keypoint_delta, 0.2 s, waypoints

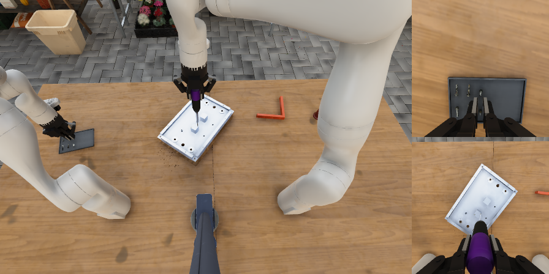R -35 527 462, -1 100 1, 100 1 3, 31. L -598 764 435, 0 100 0, 96 0 28, 8. Camera 808, 0 87 49, 100 0 0

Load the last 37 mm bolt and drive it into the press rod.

R499508501534501499473500498 L500499500505501501496501498
